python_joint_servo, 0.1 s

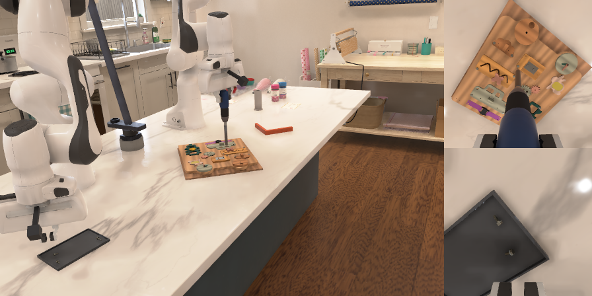R joints -17 18 -24 148 28 16 -22, 355 -673 55, 0 0 -100, -71 -71 0, 10. L joints -11 3 52 130 -4 48 31, 459 19 246, 1 0 -100, -21 -98 0, 34. Camera 1167 -1151 567, -50 80 -35, 86 51 -6
right.servo_j([-0.301, 0.322, -0.420, 2.591, 0.485, 0.283, -0.381])
right.gripper.move(0.010)
left.servo_j([-0.190, 0.060, 0.902, 2.264, -0.070, 0.834, 0.543])
left.gripper.move(0.034)

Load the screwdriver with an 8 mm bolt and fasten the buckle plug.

right.servo_j([-0.236, 0.325, -0.469, 2.589, 0.520, 0.295, -0.170])
left.servo_j([-0.190, 0.058, 0.902, 2.264, -0.068, 0.835, 0.541])
left.gripper.move(0.025)
